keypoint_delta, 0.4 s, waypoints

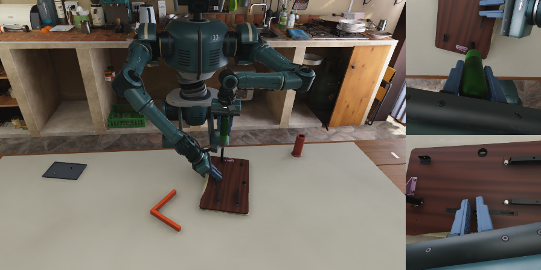R 80 753 839, 65 76 6, 10 0 -100, 12. L 99 586 936, 0 100 0, -99 0 11, 32. Base. Camera 1543, 1 55 83, 100 -2 0

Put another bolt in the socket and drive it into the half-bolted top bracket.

R500500500 L497501499533500497469500504 B500500500
